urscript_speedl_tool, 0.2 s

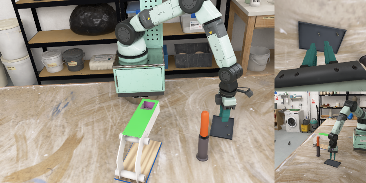R 331 758 935, -2 100 0, 1 0 -100, 24. Camera 1579, -4 54 84, 100 8 0

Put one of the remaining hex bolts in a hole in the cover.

speedl(in_tool([0.038, -0.001, 0.085, 0.01, -0.01, -0.02]), a=5)
rq_move(190)
